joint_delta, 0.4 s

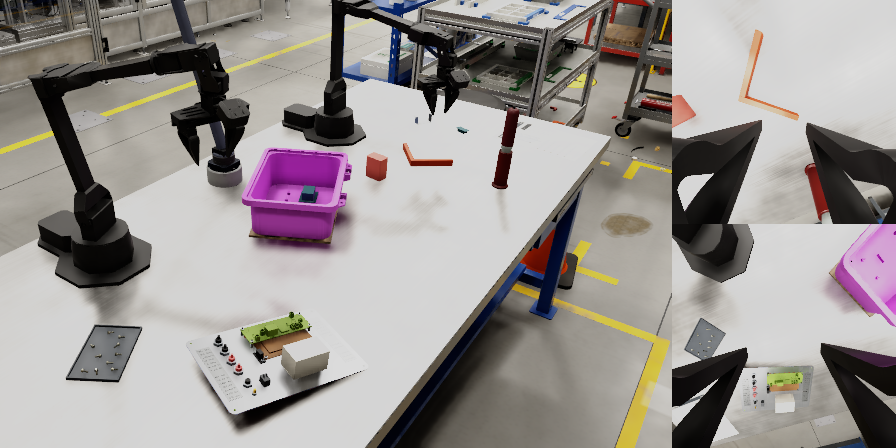R joints 22 -12 88 0 105 40, 325 -364 303, -1 0 -100, 30 95 -1, 66. L joints -3 0 101 0 76 -37, 424 490 165, 5 1 -100, 55 83 3, 40. Camera 1162 -1195 852, -47 72 -52, 83 56 3

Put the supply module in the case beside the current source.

L367517485502494425501
